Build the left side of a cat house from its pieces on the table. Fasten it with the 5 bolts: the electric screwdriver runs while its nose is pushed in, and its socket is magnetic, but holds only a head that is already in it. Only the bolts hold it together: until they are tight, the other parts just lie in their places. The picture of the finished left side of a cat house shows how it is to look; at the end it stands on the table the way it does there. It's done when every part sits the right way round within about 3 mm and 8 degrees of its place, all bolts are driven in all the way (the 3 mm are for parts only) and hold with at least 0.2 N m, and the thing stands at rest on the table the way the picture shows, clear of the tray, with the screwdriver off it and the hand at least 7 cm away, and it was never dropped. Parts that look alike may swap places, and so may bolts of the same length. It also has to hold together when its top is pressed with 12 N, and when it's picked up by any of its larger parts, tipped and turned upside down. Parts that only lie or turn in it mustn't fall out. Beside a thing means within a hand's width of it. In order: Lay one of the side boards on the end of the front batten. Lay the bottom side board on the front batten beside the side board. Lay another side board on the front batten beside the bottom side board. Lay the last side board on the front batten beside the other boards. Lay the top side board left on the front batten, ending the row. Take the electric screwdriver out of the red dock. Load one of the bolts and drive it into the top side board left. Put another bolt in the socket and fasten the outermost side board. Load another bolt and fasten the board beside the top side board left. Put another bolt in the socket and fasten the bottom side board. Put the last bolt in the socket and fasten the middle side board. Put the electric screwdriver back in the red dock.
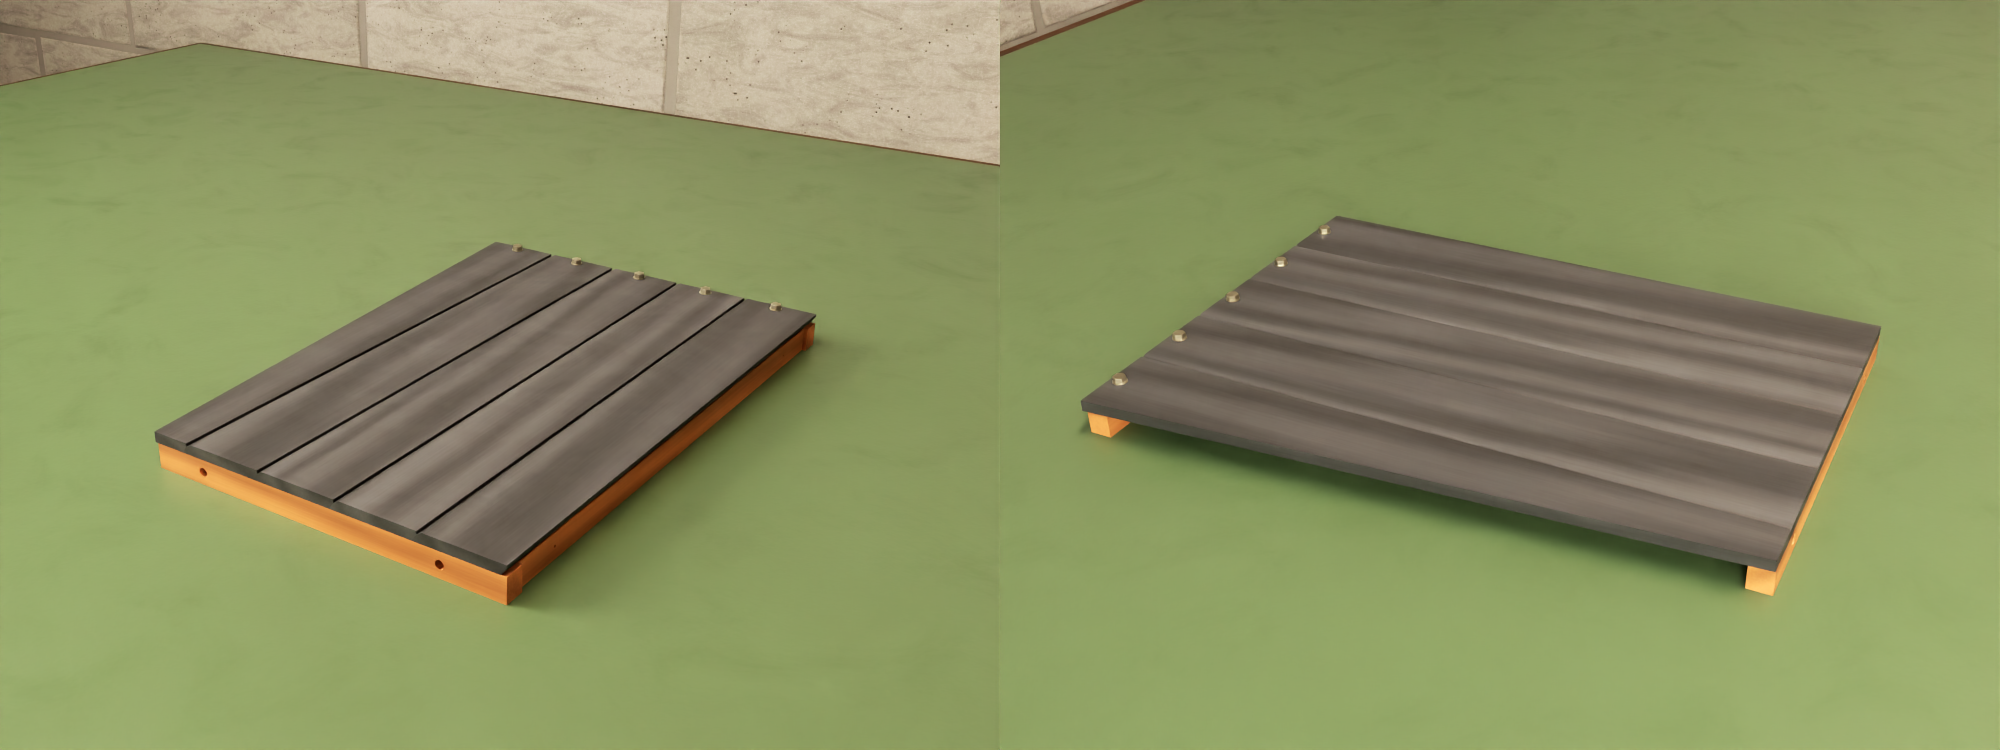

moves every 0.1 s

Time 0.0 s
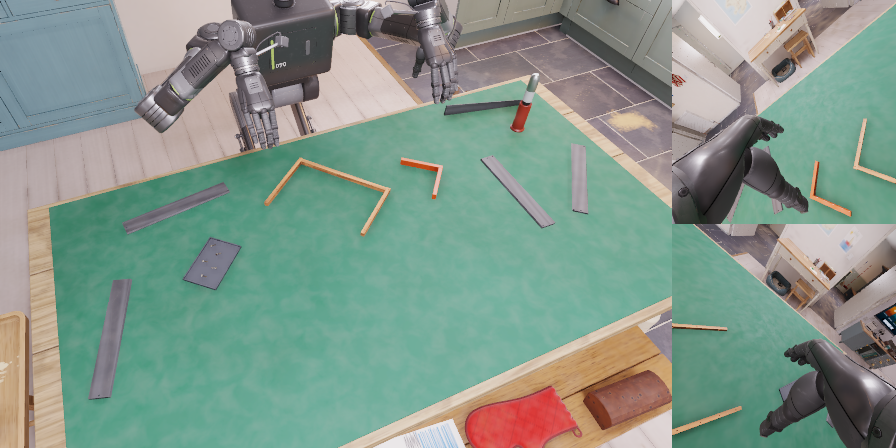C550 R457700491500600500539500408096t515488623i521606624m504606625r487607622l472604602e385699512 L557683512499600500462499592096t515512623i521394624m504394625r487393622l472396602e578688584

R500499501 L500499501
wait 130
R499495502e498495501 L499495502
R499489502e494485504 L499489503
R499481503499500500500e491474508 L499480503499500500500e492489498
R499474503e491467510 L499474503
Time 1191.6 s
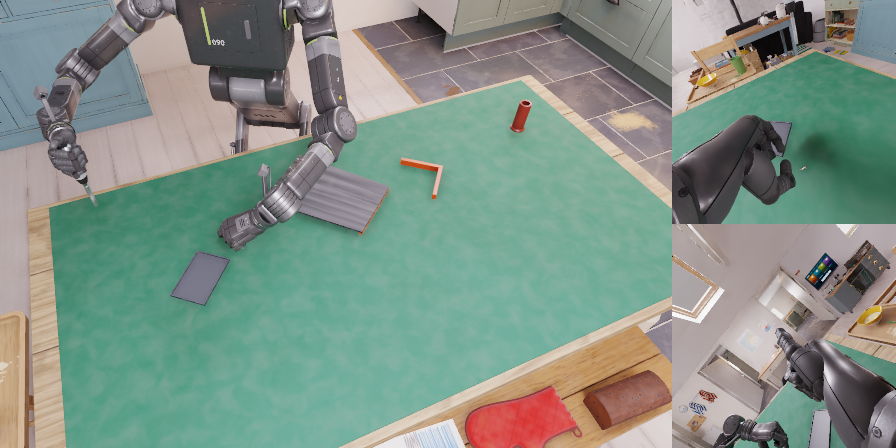C550 R361692459595495470469492405000t565595580i522538569m505537570r489534567l472542572e309710574 L436752448490594534596501527004t518467607i518440608m507456574r490460566l479461560e498710506

hold
hold
hold
hold
hold
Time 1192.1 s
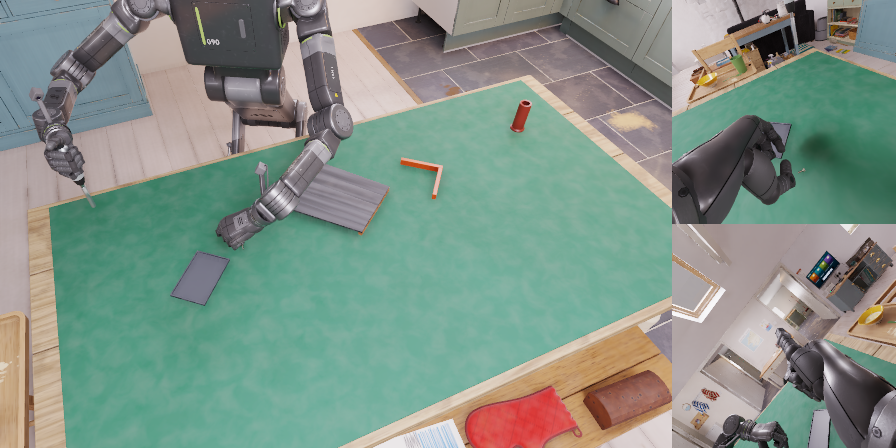C550 R360692458596495472471491405000t565595580i522538569m505537570r489534567l472542572e307709572 L436752449489594533596500529004t518467607i518440608m507456574r490460566l479461560e498710508

hold
hold
hold
hold
hold
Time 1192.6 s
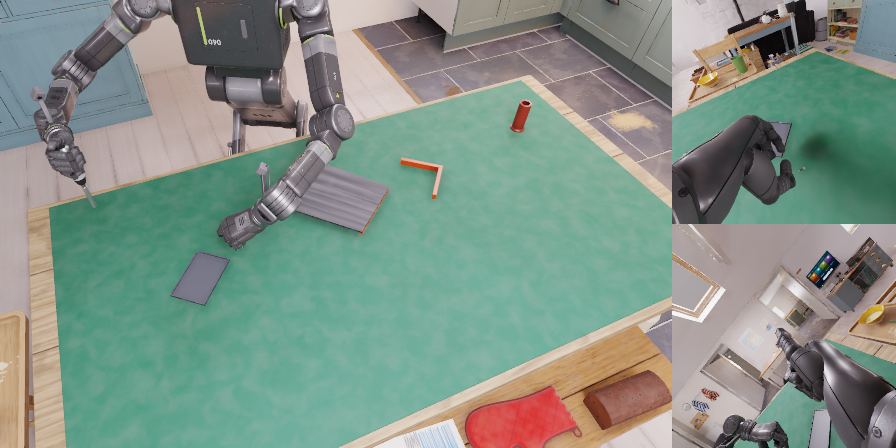C550 R360692458596495472471491405000t565595580i522538569m505537570r489534567l472542572e307710572 L436752449489594533596500529004t518467607i518440608m507456574r490460566l479461560e498710508

hold
hold
hold
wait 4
B500498503
B499492512
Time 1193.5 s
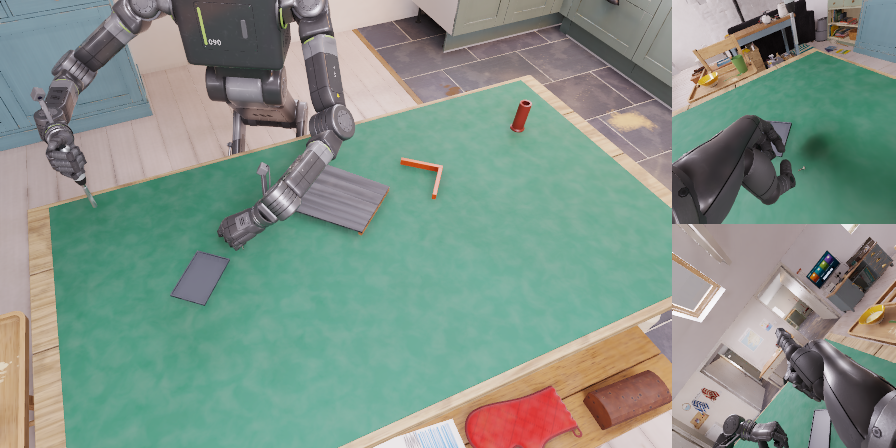C550 R361692458596495472472491405000t565595580i522538569m505537570r489534567l472542572e307710572 L436752449489594533595500530004t518467607i518440608m507456574r490460566l479461560e498710508

B498485521
B497480527
B497478528
B497477530
B497476533
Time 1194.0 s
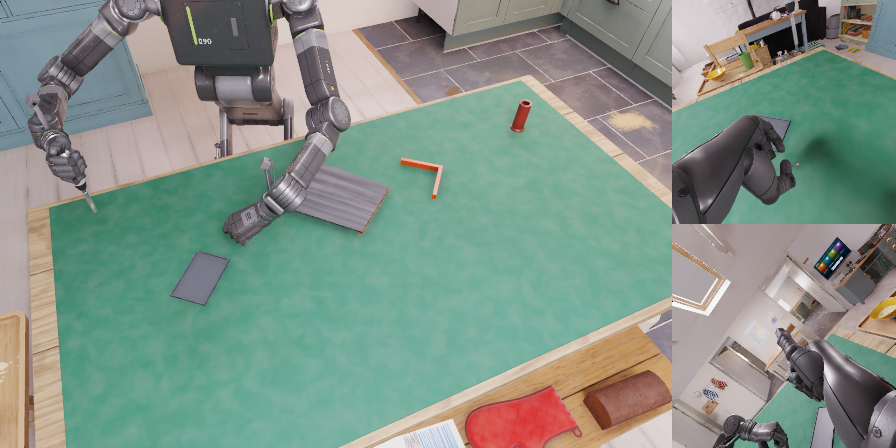C550 R363692455598495481480491402000t565595580i522538569m505537570r489534567l472542572e299710563 L439752453486594532592500538004t518467607i518440608m507456574r490460566l479461560e495710517

B497475536
R502498501 B497474537
R502498501 L502499501 B497473537
R501498502 B496473538
R502498502 L502499502 B496472540
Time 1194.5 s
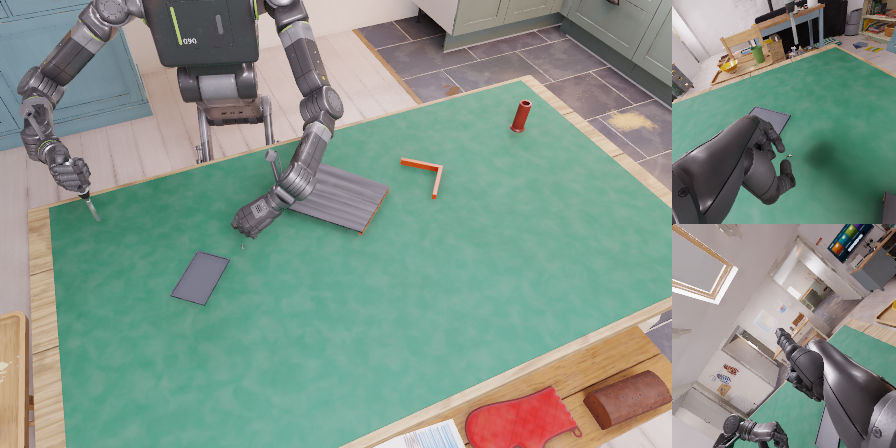C550 R367692450600495494493491401000t565595580i522538569m505537570r489534567l472542572e290710548 L443752458482594530587500550004t518467607i518440608m507456574r490460566l479461560e490710529

B496472540
R502498501 L502499502 B497472538
L502499501 B501503495
hold
hold
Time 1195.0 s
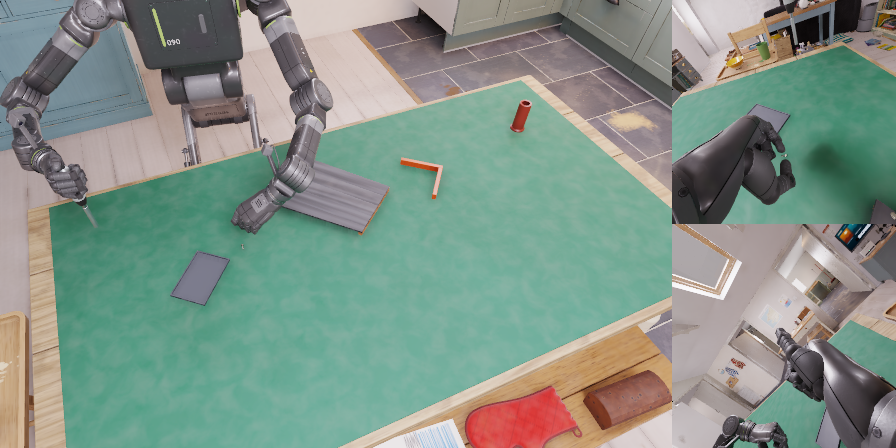C550 R365693447600494498497492400000t565596580i522538569m505537569r489534567l472542572e286709543 L441751459482594529585500553004t518467607i518439608m507456574r490460566l479461560e488710533

L514501504500499501500
hold
hold
hold
hold
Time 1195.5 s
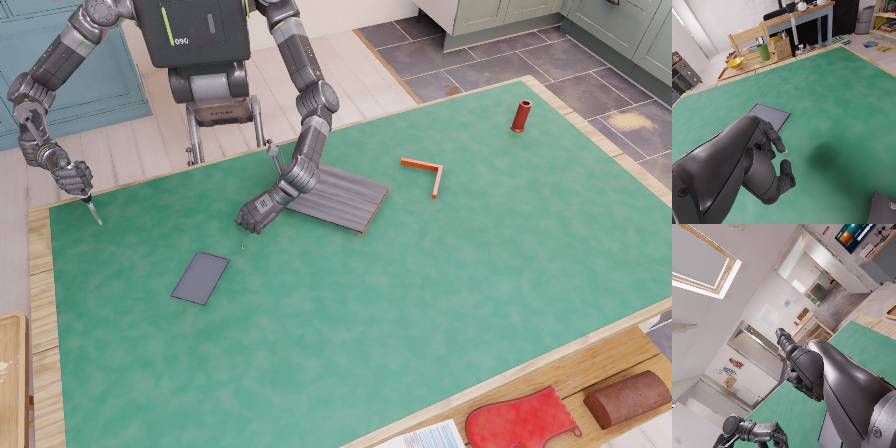C550 R369692448600495499498492400000t565595580i522538569m505537570r489534567l472542572e287709543 L444752460481594529584500554004t518467607i518439608m507456574r490460566l479461560e488710534

hold
hold
hold
L499499501
hold
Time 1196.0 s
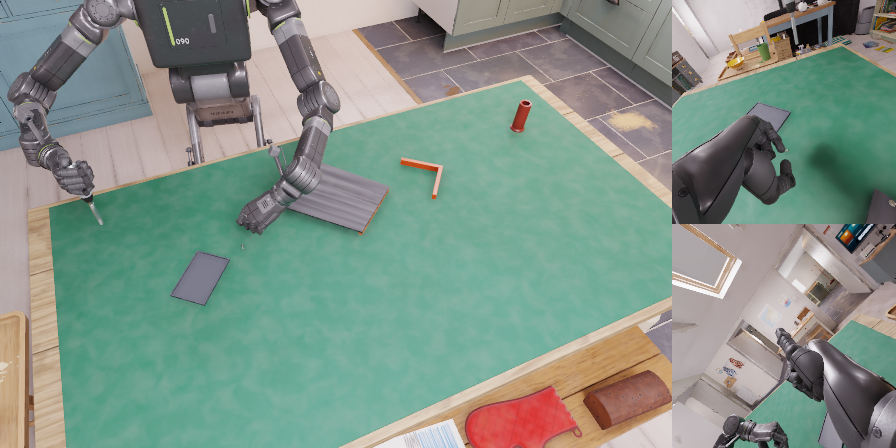C550 R370692448600495499498491400000t565595580i522538569m505537570r489534567l472542572e287709543 L445752460480594529584501555004t518467607i518439608m507456574r490460566l479461560e488710534

hold
hold
B500505495
B502515481
B505529462
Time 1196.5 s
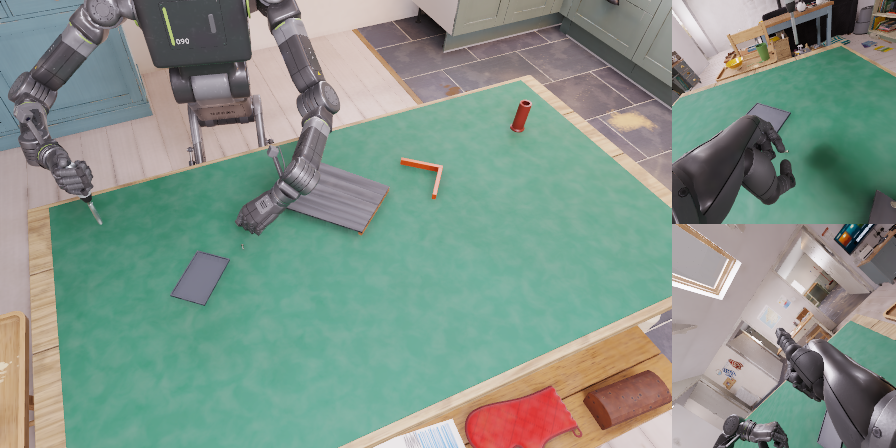C550 R368692449600494497496492400000t565595580i522538569m505537570r489534567l472542572e288709545 L444752459481594530585500553004t518467607i518439608m507456574r490460566l479461560e490710532

B508541446
B510549437
B511550435
B510546440
B507537451
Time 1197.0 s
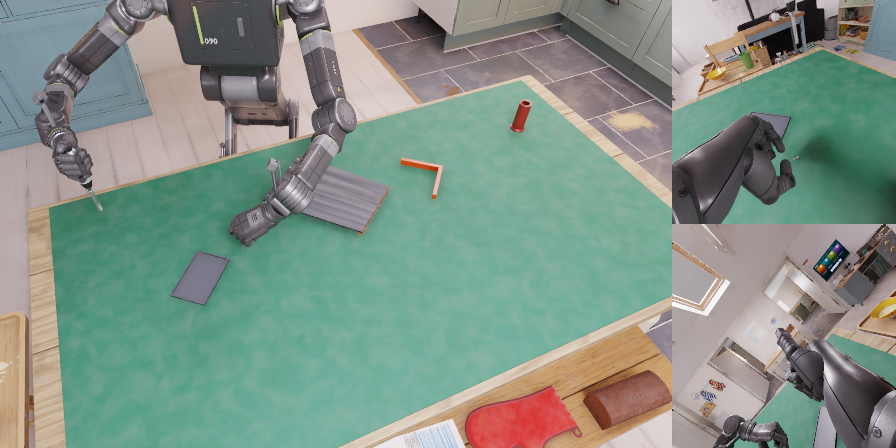C550 R366692457597495476476491403000t565595580i522538569m505537569r489534567l472542572e305709567 L441752451487594533594501534004t518467607i518439608m507456574r490460566l479461560e499710513

B504524469
B499492510
hold
hold
hold
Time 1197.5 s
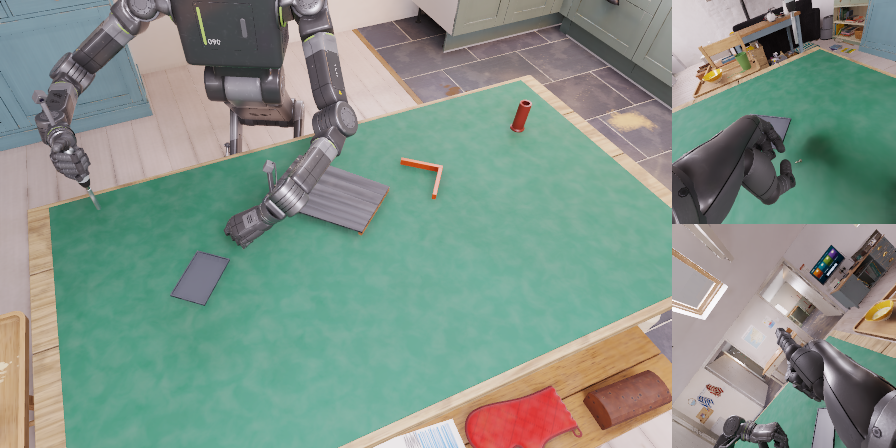C550 R361693458596494474474492404000t565595580i522538569m505537569r489534567l472542572e306710569 L438751451489594533595500533004t518467607i518439608m507456574r490460566l479461560e499710511

hold
hold
hold
hold
hold
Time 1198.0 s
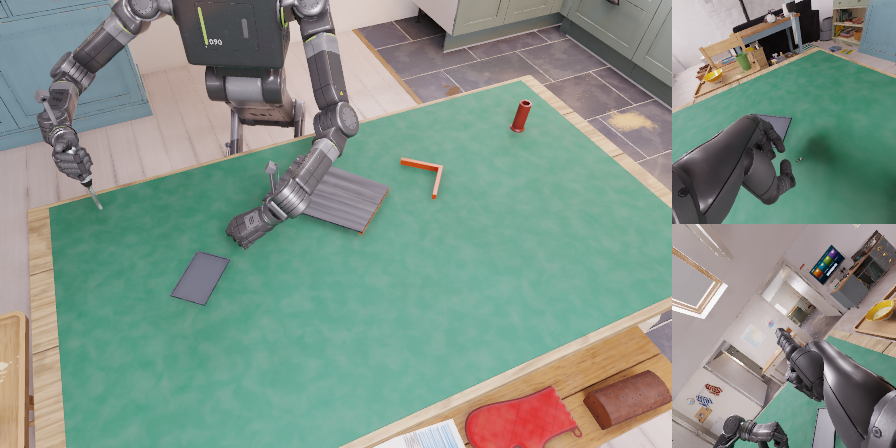C550 R365692457597495475474491404000t565595580i522538569m505537569r489534567l472542572e306709569 L441752450488594533594501533004t518467607i518439608m507456574r490460566l479461560e500710511

hold
hold
hold
hold
hold
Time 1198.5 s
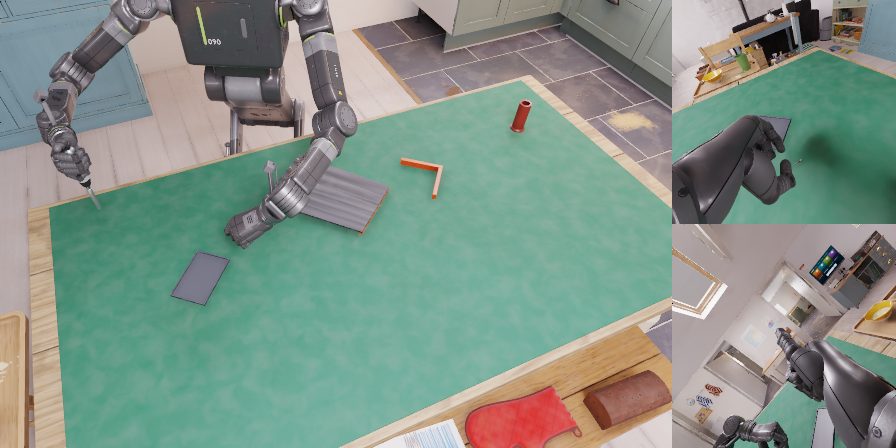C550 R364692457597495475474491404000t565595580i522538569m505537569r489534567l472542572e306709569 L440752450488594533595501533004t518467607i518439608m507456574r490460566l479461560e500710511

hold
hold
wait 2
R502498501 L502499501 B499494507
R503497501 L503499501 B498485519
R502498502 L502499501 B497477530
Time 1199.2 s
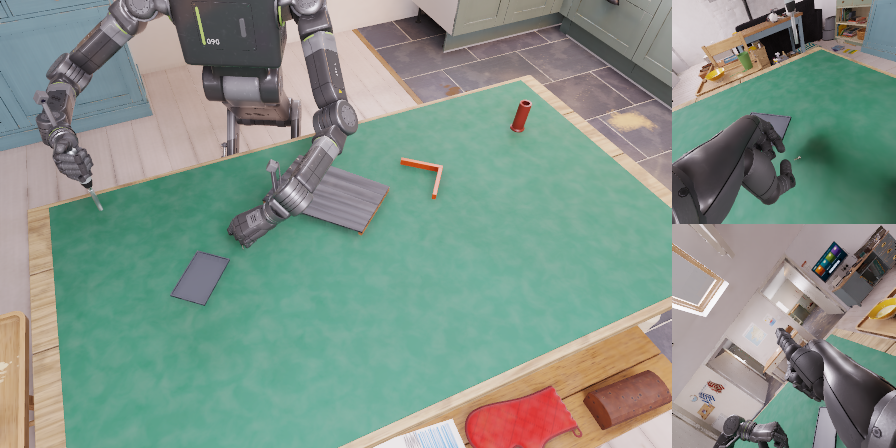C550 R366692456597495478478491403000t565595580i522538569m505537569r489534567l472542572e304709567 L442752451487594533593501536004t518467607i518439608m507456574r490460566l479461560e499710514

R499499502 B497474533
B497473533
B497474533
R501499500 L501499501 B497475532
L501499501 B497476531
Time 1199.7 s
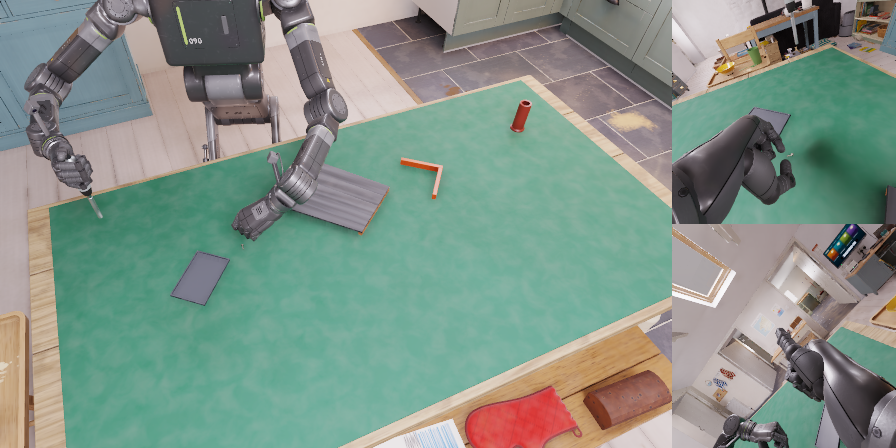C550 R368692452599495489489492401000t565595580i522538569m505537569r489534567l472542572e294709554 L444752456483594531589501547004t518467607i518439608m507456574r490460566l479461560e494710525

L500498501 B498477530
R499498502 B498480527
R498498501 B498484522
R500498501 L501500501 B498487517
B499491511
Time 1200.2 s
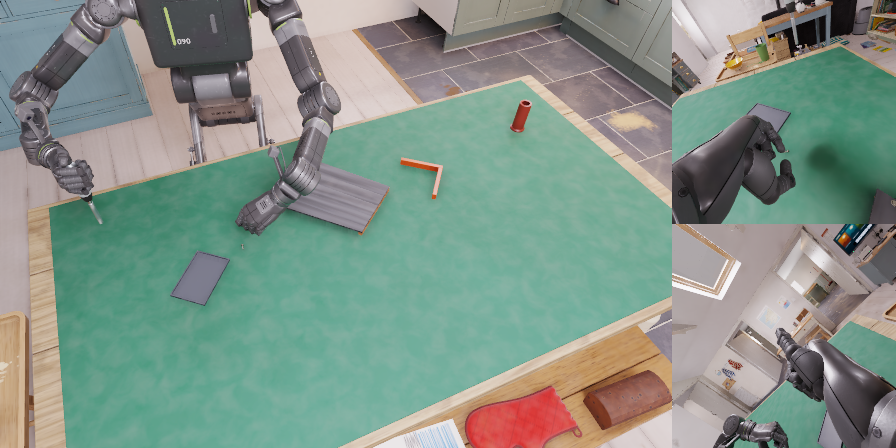C550 R369692449600495498497491400000t565595580i522538569m505537569r489534567l472542572e288709544 L445752460481594529584501554004t518467607i518439608m507456574r490460566l479461560e489710533

B500494506
L500499501
L500498501
hold
L502498502
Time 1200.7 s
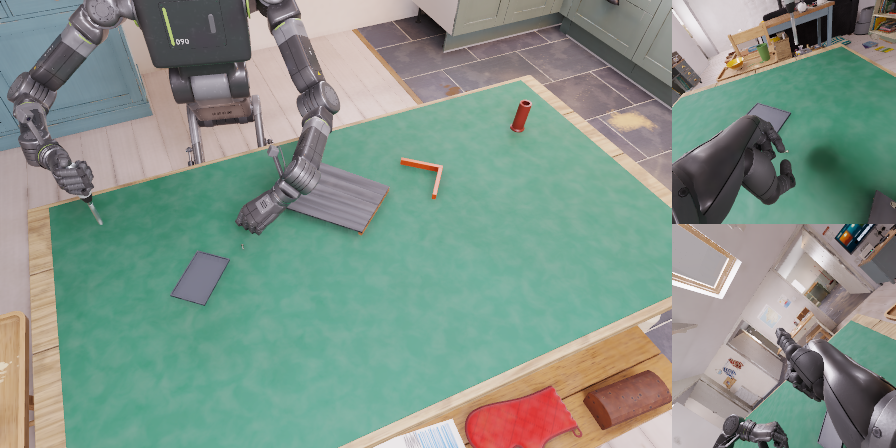C550 R370692448600495498498491400000t565595580i522538569m505537569r489534567l472542572e287709543 L445752460481594529584501554004t518467607i518439608m507456574r490460566l479461560e488710533

R501498502
L501499501
R501499501 L500499500
R500499500 L499499500
hold
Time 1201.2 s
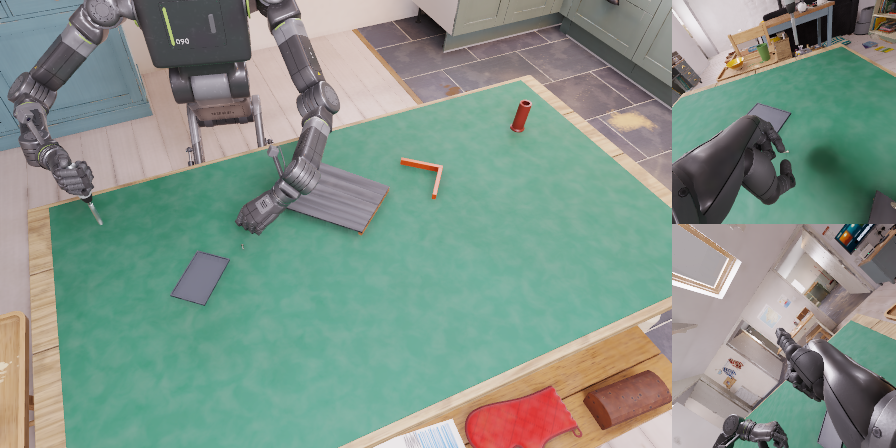C550 R369692448600495498498492400000t565595580i522538569m505537569r489534567l472542572e287710543 L445752460481594529584501554004t518467607i518439608m507456574r490460566l479461560e488710533

R499498501
R500498502 L500499502
R500498503 B500501500
R502498503 L501498502
L503499502 B500501500
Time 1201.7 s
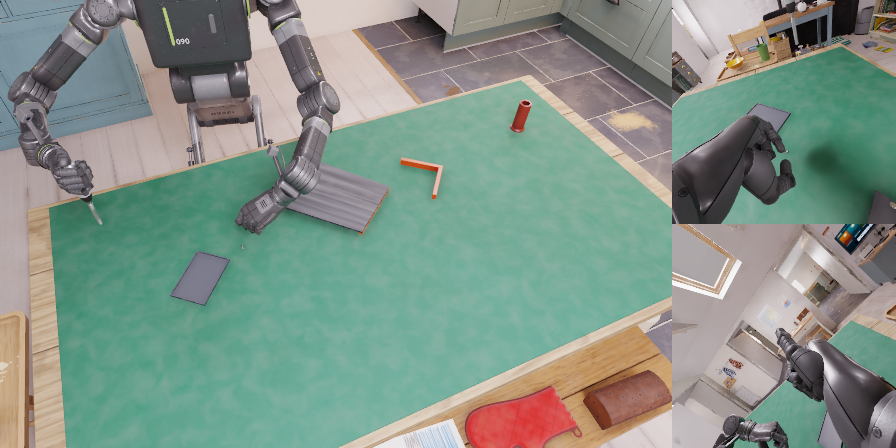C550 R370692449600495498498492400000t565595580i522538569m505537569r489534567l472542572e287710543 L445752460481594529584501554004t518467607i518439608m507456574r490460566l479461560e488710533

R504497502 L504499502
R505496502 L505500502
R506496503 L506500502 B500499500
R504498502 B500498499
R500500501 L498498501499501501500 B500498497
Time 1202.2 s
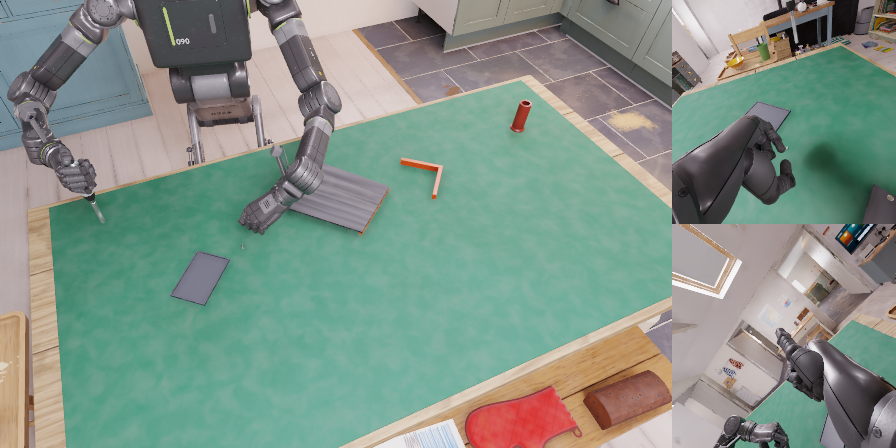C550 R371692449600495498498491400000t565595580i522538569m505537569r489534567l472542572e287709543 L446752460480594529584501554004t518467607i518439608m507456574r490460566l479461560e489710534

R496502498500500501500 L493496499
R497500499 L496498499500500500500 B498497507
L502501501 B500500500
R501496502
L501499501
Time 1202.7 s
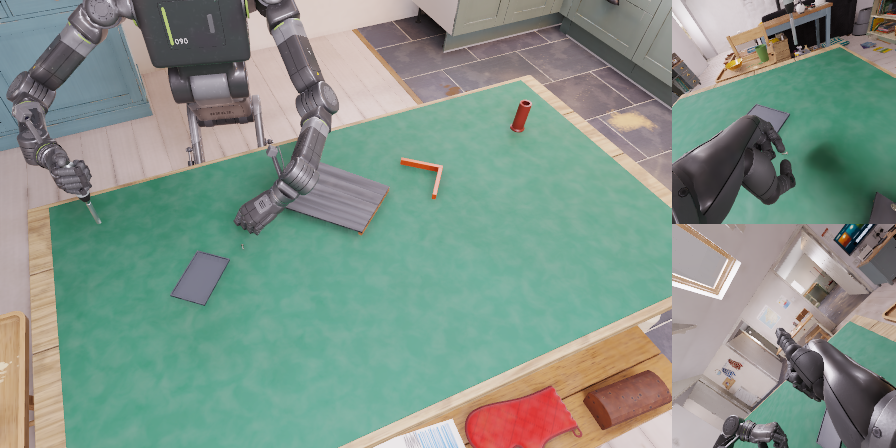C550 R369692449600495498497492400000t565595580i522538569m505537569r489534567l472542572e286709544 L444752460480594529585501553004t518467607i518439608m507456574r490460566l479461560e488710533

B499498506
hold
hold
B500501497
hold
